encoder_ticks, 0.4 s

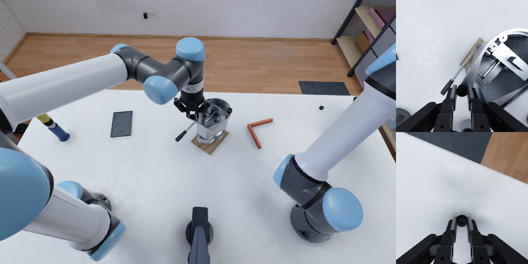R joints -47 27 106 133 90 23, 550 -754 30, -1 0 -100, -94 -34 1, 18. L joints 34 2 107 109 90 34, 388 40 222, 1 0 -100, 0 -100 0, 19. Camera -91 2 850, 53 2 -85, 3 -100 0
1511,2361,3254,3567,3075,2305,18,2433,2067,3266,3286,3073,2430,19

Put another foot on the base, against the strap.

1509,2359,3250,3558,3072,2304,10,2433,2067,3266,3286,3073,2430,11
